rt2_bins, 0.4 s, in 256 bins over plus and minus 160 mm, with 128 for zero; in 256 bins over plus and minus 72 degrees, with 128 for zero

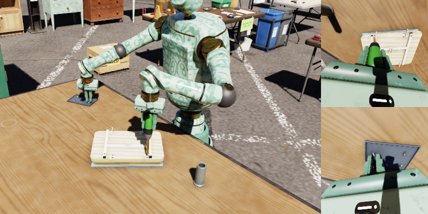R 536 -256 24, -5 -10 -99, 89 -46 0, 10. L 471 387 194, 0 0 -100, 77 -64 0, 33. Base. Camera 963 1350 849, -43 -77 -47, -89 46 6

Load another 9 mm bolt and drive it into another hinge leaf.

0 128 128 124 128 128 128 207 128 128 128 128 128 128 201 128 128 128
